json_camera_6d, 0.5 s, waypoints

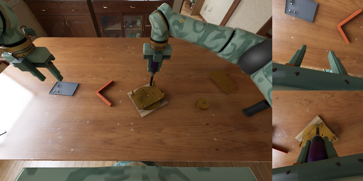R 85 -106 515, 0 58 81, 100 1 -1, 33. L -334 -50 413, 0 57 82, 100 1 -1, 60. Base. Head 0 55. Camera 533, 0 -57 -82
{"right": {"position": [0.085, -0.106, 0.515], "rotation": [0.015, -0.814, 0.581, 1.000, 0.014, -0.007], "gripper": 0.033}, "left": {"position": [-0.334, -0.050, 0.413], "rotation": [0.014, -0.820, 0.572, 1.000, 0.011, -0.009], "gripper": 0.060}, "base": [0.000, 0.000, 0.000], "head": [-0.001, 0.960]}

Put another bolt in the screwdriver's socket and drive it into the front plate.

{"right": {"position": [0.085, -0.102, 0.519], "rotation": [0.015, -0.813, 0.582, 1.000, 0.012, -0.008], "gripper": 0.000}, "left": {"position": [-0.334, -0.050, 0.412], "rotation": [0.014, -0.820, 0.572, 1.000, 0.011, -0.009], "gripper": 0.060}, "base": [0.000, 0.000, 0.000], "head": [-0.001, 0.960]}
